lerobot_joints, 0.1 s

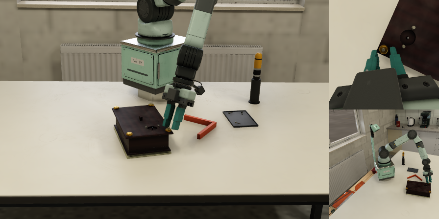R joints 9 56 -32 105 28 13 34, 403 -377 98, 2 -39 -92, -100 -5 0, 26. Camera 1315 -1418 710, -62 69 -38, 74 68 2
{"j1.pos": 9.1, "j2.pos": 56.5, "j3.pos": -32.3, "j4.pos": 104.6, "j5.pos": 28.4, "j6.pos": 13.2, "j7.pos": 34.1, "grip.pos": 28}

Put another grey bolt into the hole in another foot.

{"j1.pos": 9.1, "j2.pos": 56.4, "j3.pos": -32.3, "j4.pos": 104.6, "j5.pos": 28.4, "j6.pos": 13.2, "j7.pos": 34.1, "grip.pos": 28}
